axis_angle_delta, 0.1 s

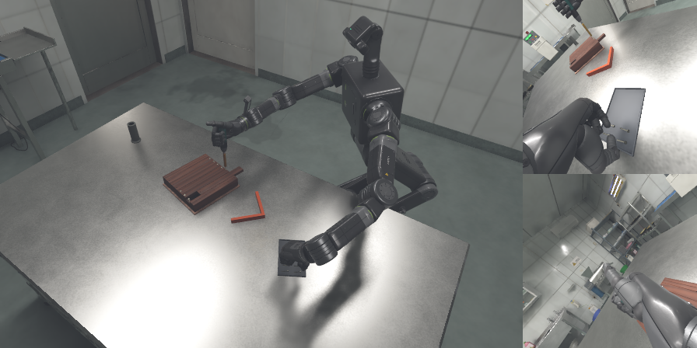R 672 219 257, 18 98 -1, 98 -18 4, 0, tips 65 95 80, 22 44 70, 5 43 70, -11 40 70, -29 46 72. L 446 629 41, -3 4 -100, -58 82 5, 6, tips 17 -32 106, 18 -62 108, 6 -43 74, -9 -40 66, -21 -39 59. Base. Camera 638 1269 1059, -9 -73 -68, -99 11 1

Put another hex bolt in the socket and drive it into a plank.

right position: 0.0 0.0 0.1; rotation: -1.00 0.07 0.00 0.2; thumb: -0.1 0.1 0.0; index: 0.0 0.1 -0.3; middle: 0.0 0.1 -0.4; ring: 0.0 0.1 -0.3; little: 0.0 0.0 -0.1
left position: 0.0 0.0 -1.6; rotation: 0.28 -0.95 -0.15 0.2; gripper: 0.6; thumb: 0.0 0.0 0.0; index: 0.0 0.0 0.0; middle: 0.0 0.0 0.0; ring: 0.0 0.0 0.0; little: 0.0 0.0 0.0
base: 0.0 0.0 0.0
